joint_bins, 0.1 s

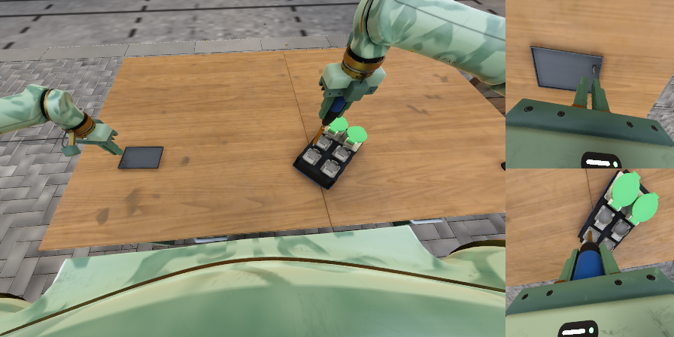R joints 92 53 -80 113 127 -118 99, 457 -244 230, 2 0 -100, 0 -100 0, 36. L joints 94 60 -114 78 -105 73 167, 506 442 62, 1 -3 -100, 17 99 -2, 9. Torso joints 306. Base. Camera 142 -6 561, 45 -4 -89, -9 -100 0

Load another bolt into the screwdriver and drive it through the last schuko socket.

127 128 128 129 127 129 128 61 126 128 128 128 127 126 132 22 128 128 128 128
